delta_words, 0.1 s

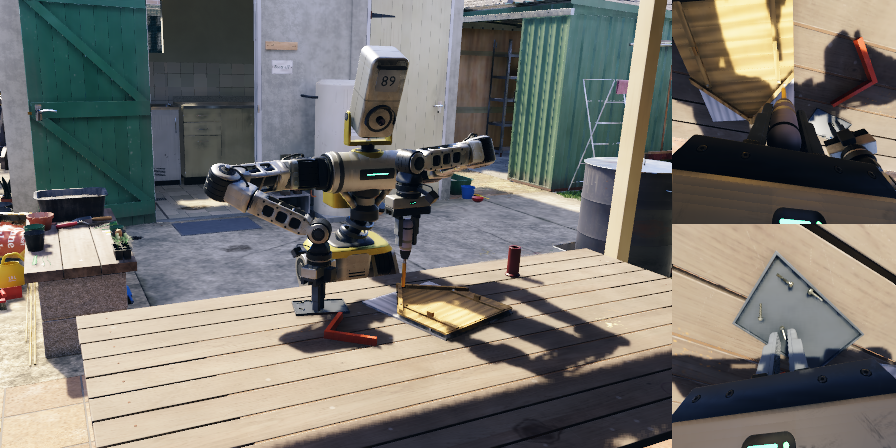R -31 647 1596, 0 100 0, 47 0 88, 12. L 196 453 1580, 0 100 0, -91 0 -41, 32. Base. Camera 666, 1 25 97, 100 -3 0

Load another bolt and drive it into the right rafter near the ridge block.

R right 1 down 4 tipaway 0 L up 1 close 10 B500500500
